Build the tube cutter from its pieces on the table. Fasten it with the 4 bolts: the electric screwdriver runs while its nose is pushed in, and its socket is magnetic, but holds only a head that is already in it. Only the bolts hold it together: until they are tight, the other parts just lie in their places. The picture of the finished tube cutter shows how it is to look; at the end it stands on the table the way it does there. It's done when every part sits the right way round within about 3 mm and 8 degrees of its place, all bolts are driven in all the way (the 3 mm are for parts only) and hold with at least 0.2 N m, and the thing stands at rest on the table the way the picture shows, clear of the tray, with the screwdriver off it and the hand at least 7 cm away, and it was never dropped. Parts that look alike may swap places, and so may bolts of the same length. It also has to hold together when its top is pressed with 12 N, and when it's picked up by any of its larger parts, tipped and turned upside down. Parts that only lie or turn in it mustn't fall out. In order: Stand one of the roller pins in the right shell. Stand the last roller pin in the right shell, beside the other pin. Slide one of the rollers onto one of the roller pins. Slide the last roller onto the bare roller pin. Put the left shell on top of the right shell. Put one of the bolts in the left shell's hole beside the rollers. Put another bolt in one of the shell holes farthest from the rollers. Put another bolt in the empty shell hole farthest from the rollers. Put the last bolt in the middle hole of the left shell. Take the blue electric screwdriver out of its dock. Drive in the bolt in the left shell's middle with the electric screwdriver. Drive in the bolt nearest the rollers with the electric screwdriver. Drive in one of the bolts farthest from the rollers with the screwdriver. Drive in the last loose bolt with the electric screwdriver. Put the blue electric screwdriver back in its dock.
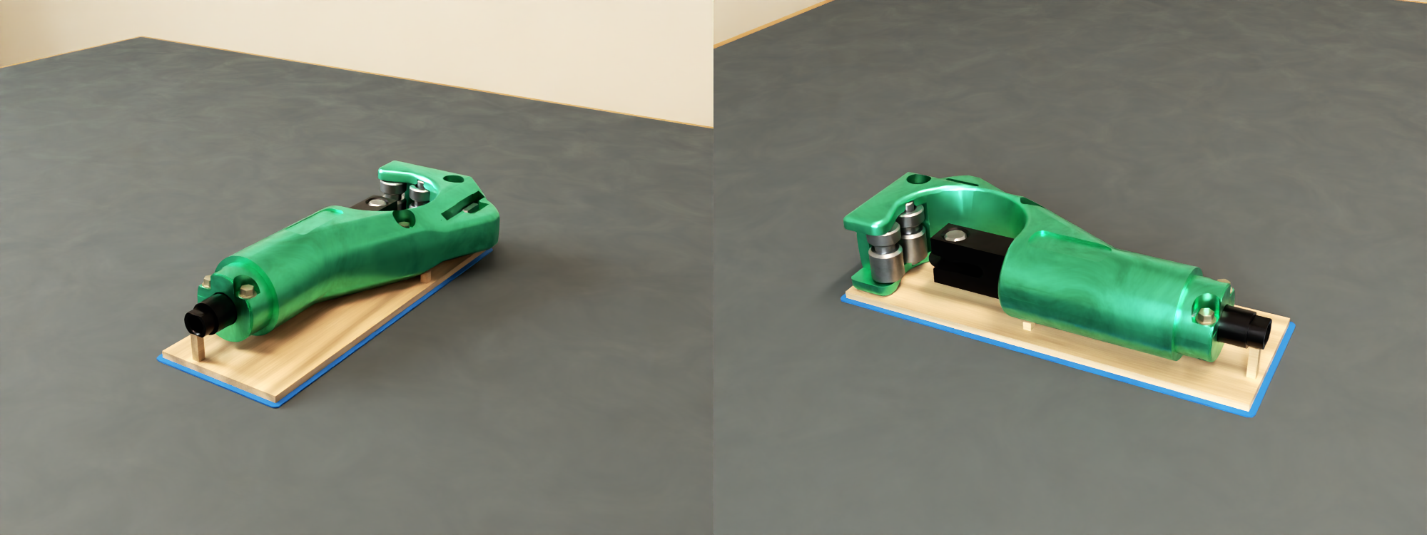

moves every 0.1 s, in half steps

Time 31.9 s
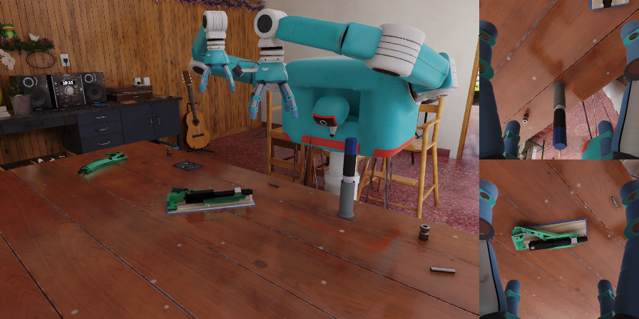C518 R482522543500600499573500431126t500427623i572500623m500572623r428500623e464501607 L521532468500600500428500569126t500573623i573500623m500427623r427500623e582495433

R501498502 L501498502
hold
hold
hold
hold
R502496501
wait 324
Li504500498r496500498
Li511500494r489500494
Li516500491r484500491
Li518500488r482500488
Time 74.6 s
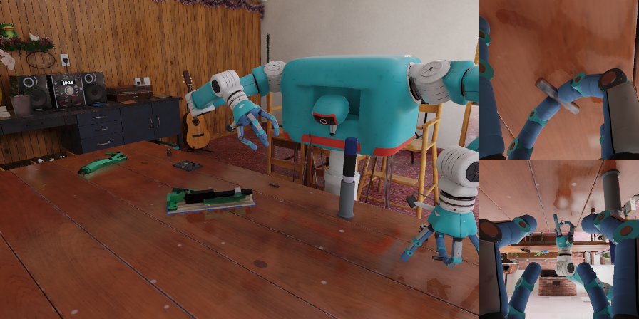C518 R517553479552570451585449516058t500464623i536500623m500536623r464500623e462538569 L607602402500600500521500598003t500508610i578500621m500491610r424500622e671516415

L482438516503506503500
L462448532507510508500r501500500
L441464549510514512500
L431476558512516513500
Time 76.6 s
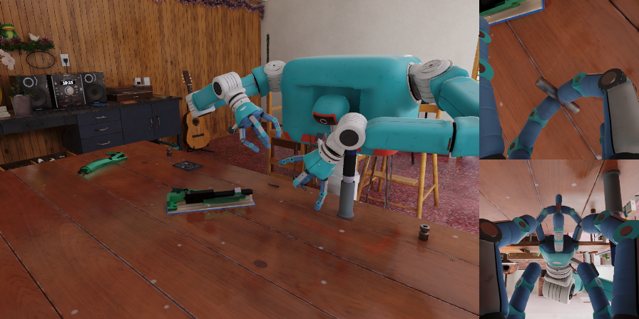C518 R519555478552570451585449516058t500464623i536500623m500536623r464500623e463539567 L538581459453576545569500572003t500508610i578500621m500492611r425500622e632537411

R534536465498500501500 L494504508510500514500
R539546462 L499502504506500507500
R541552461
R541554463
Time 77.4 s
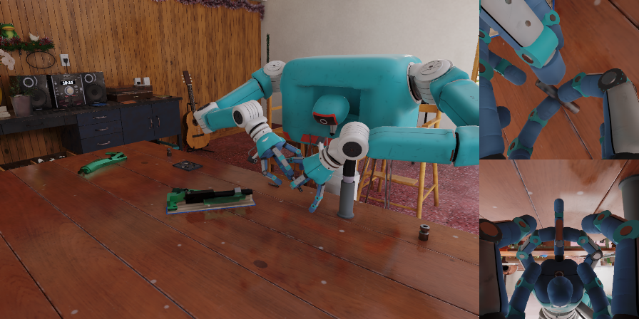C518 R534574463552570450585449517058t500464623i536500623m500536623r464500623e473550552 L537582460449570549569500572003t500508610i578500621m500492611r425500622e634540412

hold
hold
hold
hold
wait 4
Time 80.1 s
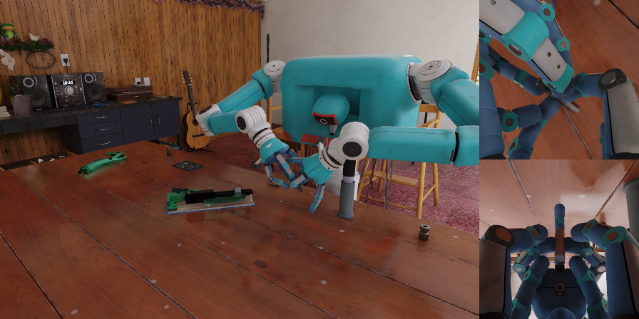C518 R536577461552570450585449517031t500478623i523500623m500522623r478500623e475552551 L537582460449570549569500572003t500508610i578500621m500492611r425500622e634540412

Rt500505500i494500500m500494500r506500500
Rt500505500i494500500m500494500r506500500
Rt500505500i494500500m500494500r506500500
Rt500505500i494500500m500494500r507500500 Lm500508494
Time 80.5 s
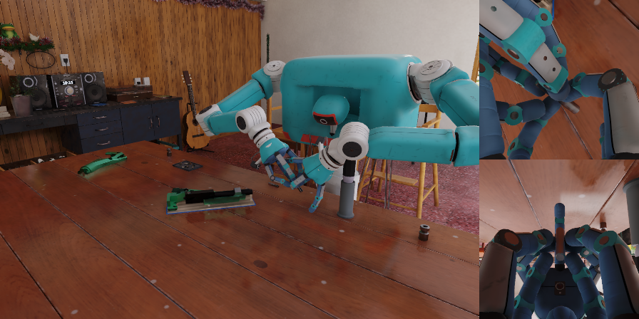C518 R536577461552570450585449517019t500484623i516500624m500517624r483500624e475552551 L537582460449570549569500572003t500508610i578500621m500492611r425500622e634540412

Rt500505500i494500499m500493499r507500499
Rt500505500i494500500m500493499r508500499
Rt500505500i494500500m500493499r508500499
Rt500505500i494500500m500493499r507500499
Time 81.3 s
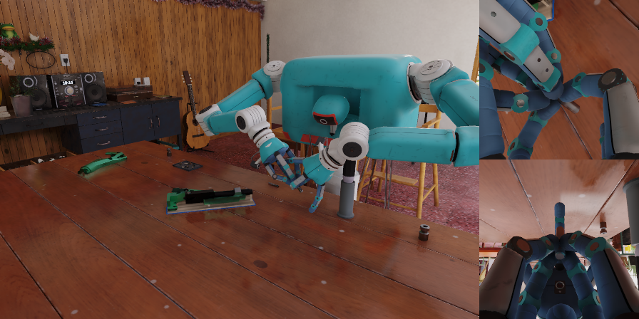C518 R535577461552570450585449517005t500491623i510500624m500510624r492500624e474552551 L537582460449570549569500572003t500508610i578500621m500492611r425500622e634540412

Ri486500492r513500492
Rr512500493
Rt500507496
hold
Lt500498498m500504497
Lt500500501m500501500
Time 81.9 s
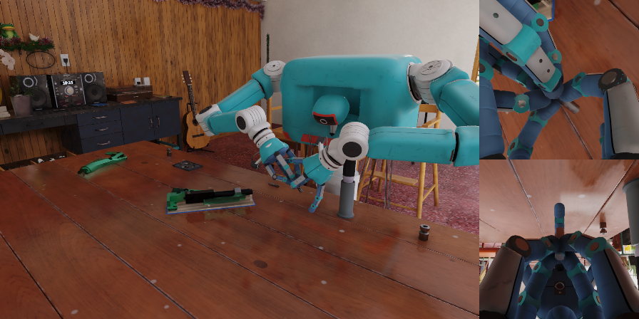C518 R536577462552570450585449517004t500492623i509500623m500509623r492500623e475552551 L537582460449570549569500572003t500508610i578500621m500492611r425500622e634540412

Rm501487493 Lt500502500m500498500
Rm501487493 Lt500503500m500497500
Rm501487493 Lt500504499m500496499
Rm501487493 Lt500504500m500496500
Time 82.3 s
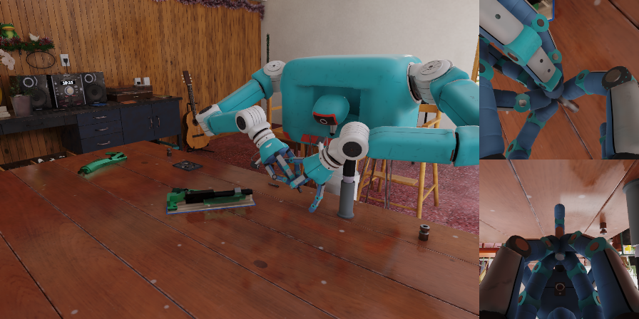C518 R535577462551570450585449517004t500492622i509500623m500509623r492500623e474552551 L537582460449570549569500572010t500512610i578500621m500489610r425500622e634540412

Rm501487493 Lm500496500
Rm501487493 Lt500501500
Rm501487493 L502498499t500503500i508500495m500495500r491500495
Rm501487493 L505500496i510500494m500497500r488500494
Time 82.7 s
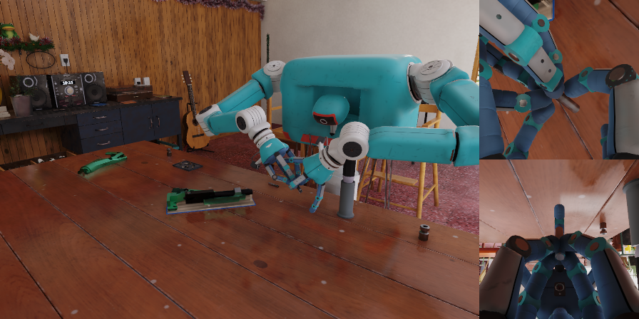C518 R536577461551570450585449517004t500492622i509500623m500509623r492500623e475552551 L537582460449570549569501572018t500515611i582500619m500484610r421500620e634540412

Rm501487493 L512498490i511500493m500498501r488500493
Rm501487493 L520492484i510500493r489500492
Rm501487493r511500494 L529482477i507500494r491500493
Rm501487493 L535470471i505500495r493500494
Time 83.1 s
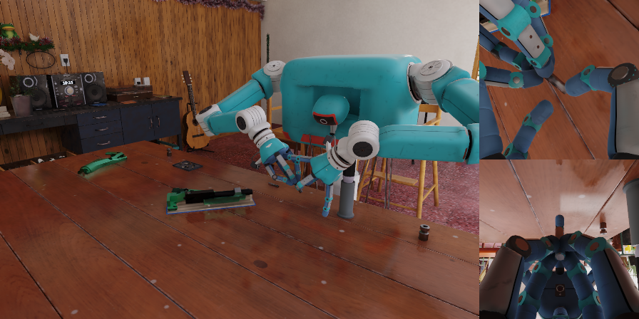C518 R536577461552570450585449517004t500492622i509500623m500509623r492500623e475552551 L542580455448570549569501572020t500517611i593500612m500483611r407500611e639539411

R495492506m501487493 L535466471i503500497
R485482513502500499500m501487493 L529470477i502500498r497500498
R466480518507504502500m501487493 L523472479501498498500i502500498r499500499
R440486522514508506500m502487493 L524470476502494491500r499500500
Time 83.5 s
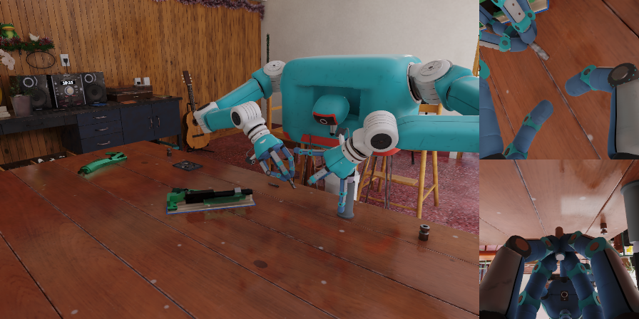C518 R530575464550572452586450513004t500492622i509500623m500509623r492500623e472550553 L548574449449571549568499573020t500517611i591500613m500483611r404500609e646534410

R422492525521510506500m502487493 L526472474500488485500
R413496523525514507500m502487492 L524478474501482481500
R411500522526516509500m502487492 L520484477503480476500
R412502520526516511500m502487492 L519490480503478474500
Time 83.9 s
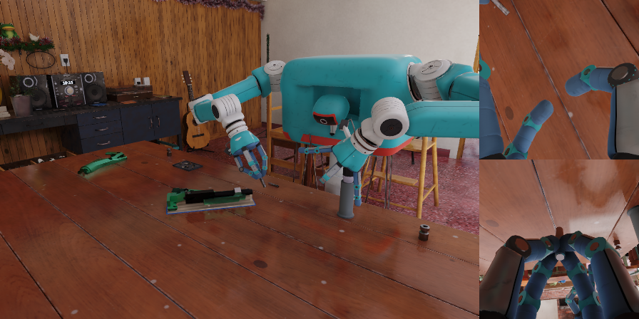C518 R510575469540583461589455495004t500492623i509500623m500509623r492500623e467542557 L553570444455578543557488582020t500517611i590500614m500483611r403500608e649527409

R411502522524516512500m502487493 L516494483501476475500
R407504525524518512500m502487493 L516494483499476475500
R409504525525518514500m502487493 L516496483500476477500
R411504522523518514500m502487492 L514496483500474477500
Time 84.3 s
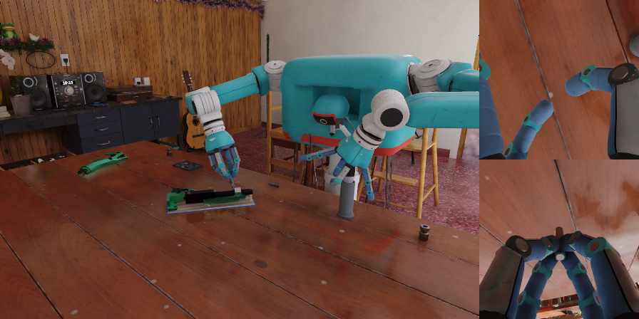C518 R492577473529591472591464477004t500492622i509500623m500509623r492500623e464535559 L556570440461585536540480589020t500517611i590500614m500483611r404500608e649522409

R413502522521518515500m502486492 L512496484500474477500
R411504522521518515500m502487492 L513496486498474478500
R410504520521520515500m502487492 L513496486498474480500
R412504520521520515500m502487492 L512496484498474480500
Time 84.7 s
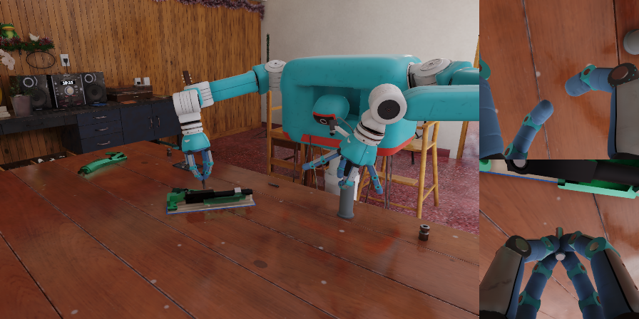C518 R469579478514598486588481457004t500492622i509500623m500509623r492500623e463530559 L559570435471592528514475596020t500517611i590500614m500483611r404500608e647519408

R414506521520520517500m502487492 L514498483496474480500
R418508520518518518500m502487493 L513496486495476483500
R432514516515516514500m502487493 L510496491495480485500e491482498
R451524512509510510500m502487493 L507496494497486490500
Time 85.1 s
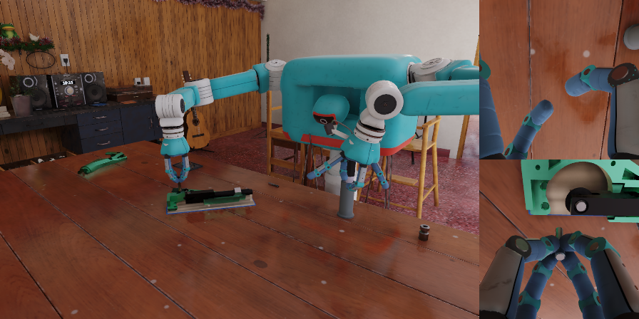C518 R452583482503600497583496445004t500492622i509500623m500509623r492500623e464527556 L562570432478595521495478597020t500517611i590500614m500483611r404500608e645515408

R471532508506506507500m502486492 L505496496498492494500
R485538505t501507496m502486492 L504496499499496498500
R494536500501502502500t501507496m502487492
R500532500m502487493
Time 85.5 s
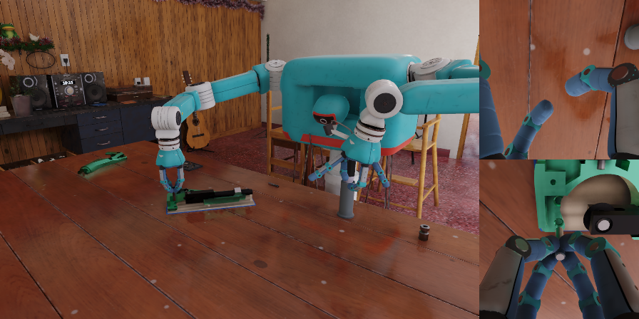C518 R449591483500600499582499443004t500492622i509500623m500509623r492500623e465530554 L562570432479596520491478597020t500517611i590500614m500483611r404500608e645515408

R502522501m502487493r510500495
Rm502487493
Rt501507496m502486492
Rt501507496i486500492m502486492
Rt501507496m502486492
Rt501507496m502487492
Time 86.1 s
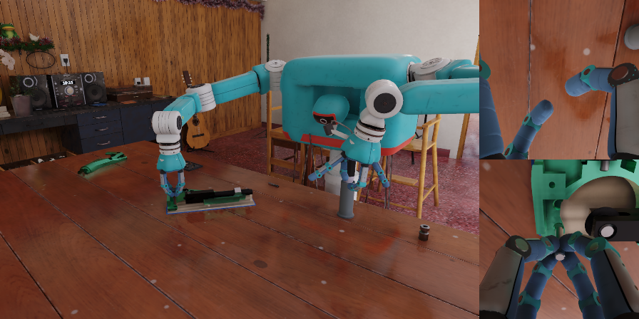C518 R449594483500600499582499443004t500492622i509500623m500509623r492500624e465532553 L562570432479596520492478597020t500517611i590500614m500483611r404500608e645515408

Rt501507496m502487492
Rt501507496m502487492
Rt501507496m502487493
Rt501507496m502487493
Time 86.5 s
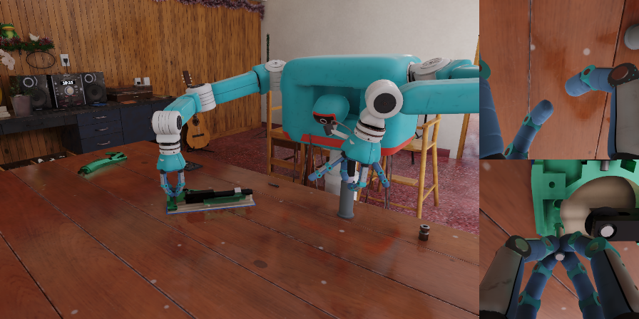C518 R449594483500600499582499443004t500492622i509500623m500509623r492500624e465532553 L562570432479596520492478597020t500517611i590500614m500483611r404500608e645515408

Rt501507496m502487493
R501498502t501507496m502487492
Rt501507496m503487492
Rt501507496m503487492
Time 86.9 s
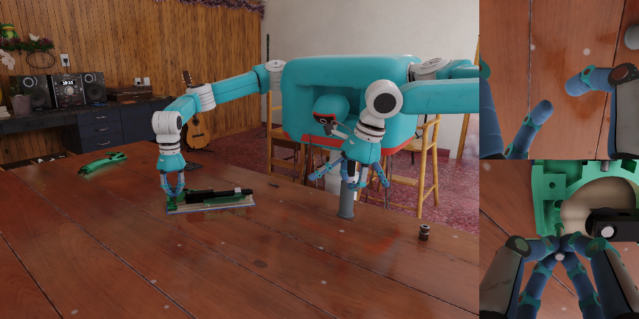C518 R449594483500600499582499443004t500492622i509500623m500509623r492500624e465532553 L562570432479596520492478597020t500517611i590500614m500483611r404500608e645515408

Rt501507496m503487493
R500500500498500501500t501507496m503487493
R500502500496500499500t501507496m503487493
R501504502t501507496m503487492
R501506502498500501500t501507496m503487492
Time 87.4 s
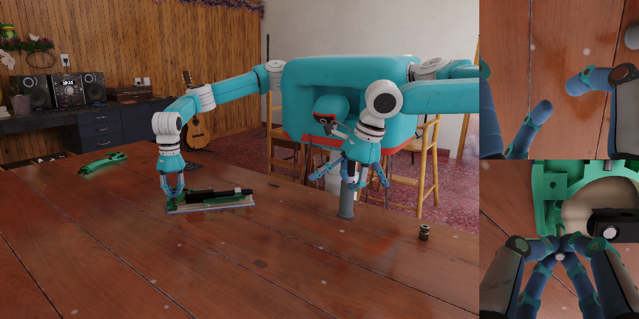C518 R449595483501600497582498443004t500492622i509500623m500509623r492500624e465532554 L562570432479596520492478597020t500517611i590500614m500483611r404500608e645515408

R502506501t501507496m503487492
R502504499t501507496m503487493
R500504500t501507496m503487493
R500504500t501507496m503487493
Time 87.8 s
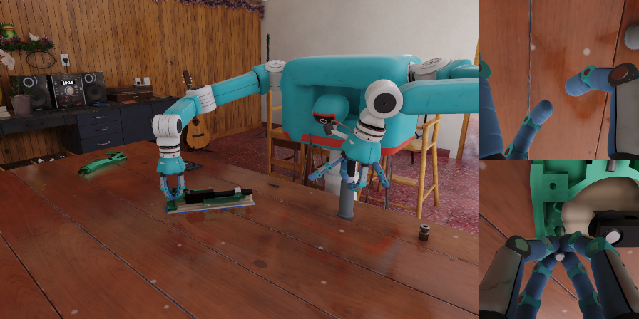C518 R449596482500600497582498443004t500492622i509500623m500509623r492500624e466533554 L562570432479596520492478597020t500517611i590500614m500483611r404500608e645515408

R502504501t501507496m503487493
R502504501t501507496m503487493
R501496502t501507496m503487493
Rt501507497m503487493
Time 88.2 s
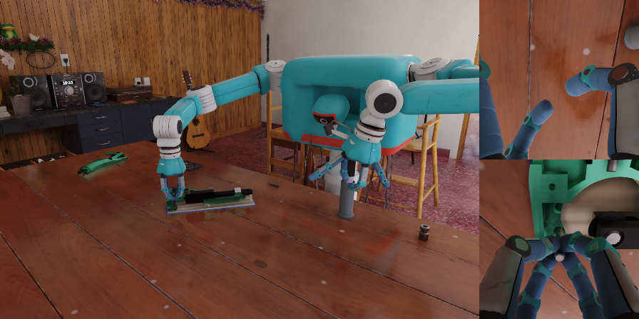C518 R449597483500600497582498443004t500492622i509500623m500509623r492500624e466534554 L562570432479596520492478597020t500517611i590500614m500483611r404500608e645515408

Rt501507497m503487493r511500494
Rt501507496i487500493m503487493
Rt501507496m503487493
Rt501507496m503487493
Rt501507496m503487493
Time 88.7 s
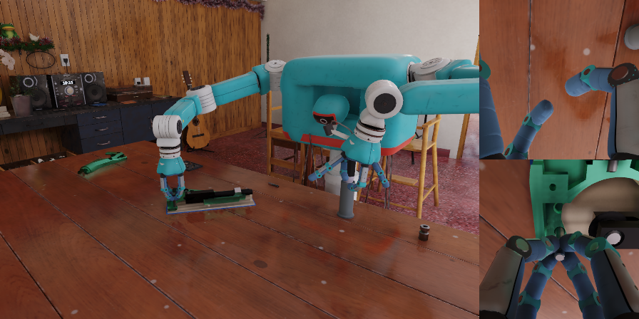C518 R449597483500600497582498443004t500492623i509500623m500509623r492500624e466534554 L562570432479596520492478597020t500517611i590500614m500483611r404500608e645515408

Rt501507496m503487493
Rt501507496m503487493
Rt501507496m503487493
Rt500505498i491500496m502491496r507500497
Rt500501499i498500499m500498499r502500499
Rt500499500i501500500m500501500r499500500
Rt500498500i502500500m500502500r498500500
Rt500497500i503500500m500503500r497500500
Rt500495500i505500500m500505500r493500500
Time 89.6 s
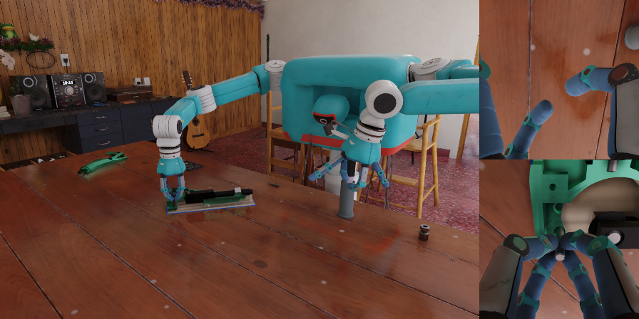C518 R449597483500600497582498443009t500489623i511500624m500512624r489500624e466534554 L562570432479596520492478597020t500517611i590500614m500483611r404500608e645515408

Rt500490500i511500499m500510499r488500499
Rt500491500r490500499
Ri506500500m500506500
hold
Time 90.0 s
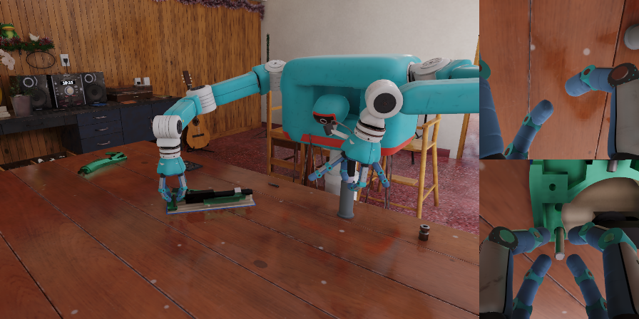C518 R449597483500600497582498443027t500479623i521500623m500520623r479500623e466534554 L562570432479596520492478597020t500517611i590500614m500483611r404500608e645515408

Rr499500500
hold
R501494502
hold
hold
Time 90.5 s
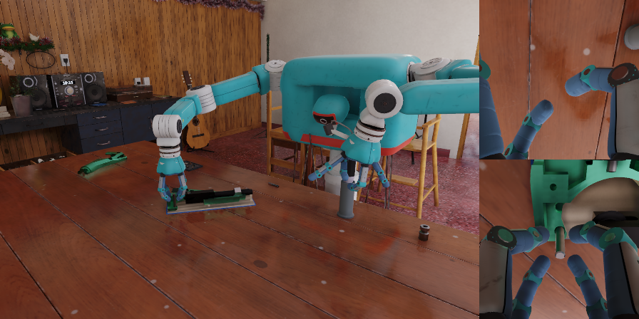C518 R449596483500600497582498443029t500479623i521500623m500521623r478500623e465533554 L562570432479596520492478597020t500517611i590500614m500483611r404500608e645515408

hold
hold
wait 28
R502486501
R502468501
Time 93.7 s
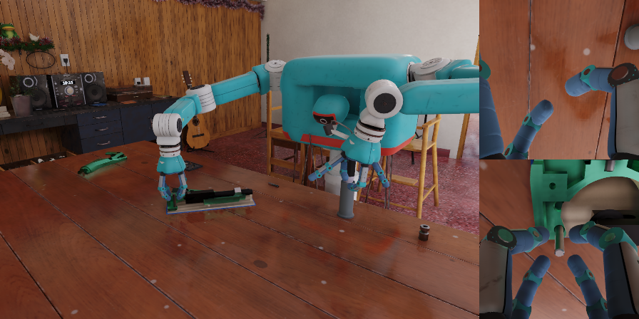C518 R449595483500600497582498443029t500479623i521500623m500521623r478500623e465533554 L562570432479596520492478597020t500517611i590500614m500483611r404500608e645515408

R500446500
R500428500
R502420499
R502420501
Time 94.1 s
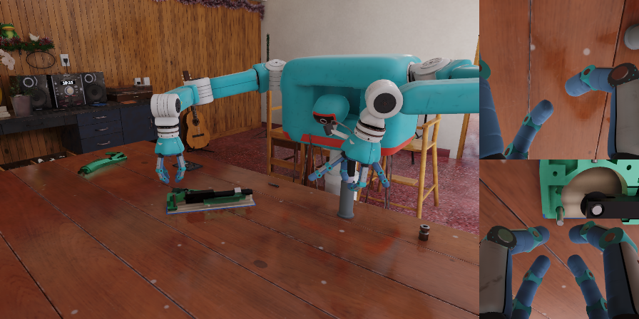C518 R449580482500600497582498443029t500479623i521500623m500521623r478500623e464526555 L562570432479596520492478597020t500517611i590500614m500483611r404500608e645515408

R502422501
R501422502
R501424502
R502422501
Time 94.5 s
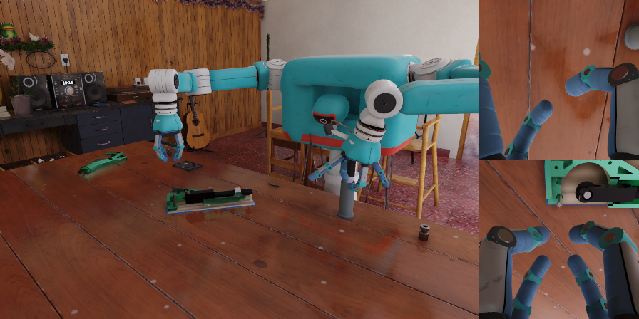C518 R449563483500600497582498443029t500479623i521500623m500521623r478500623e463518555 L562570432479596520492478597020t500517611i590500614m500483611r404500608e645515408

R502422501
R498420501
R498422499
R500422500
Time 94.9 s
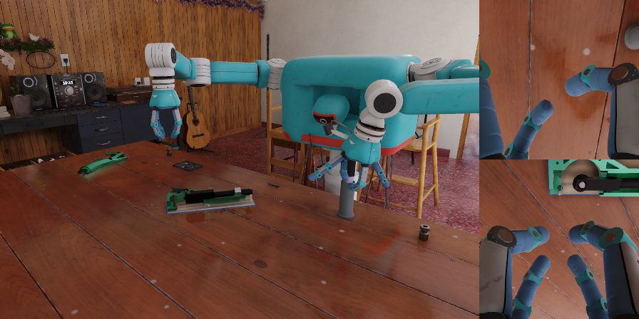C518 R448546482500600497582498443029t500479623i521500623m500521623r478500623e463509554 L562570432479596520492478597020t500517611i590500614m500483611r404500608e645515408

R502434501
R501450504
R501472502
R501488502
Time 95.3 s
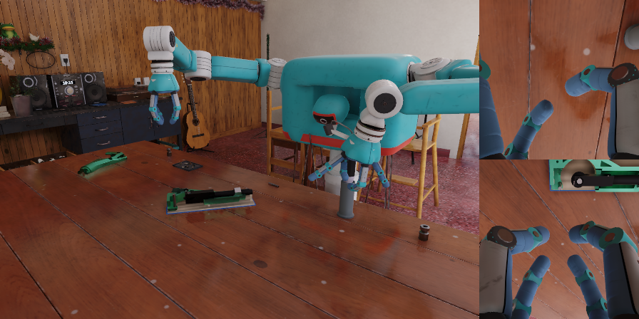C518 R448538482500600497582498443029t500479623i521500623m500521623r478500623e464504552 L562570432479596520492478597020t500517611i590500614m500483611r404500608e645515408

hold
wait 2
B500500501
R503498497 L504496501 B500500504
R505498490500498500500 L510496499500498500500 B500500511
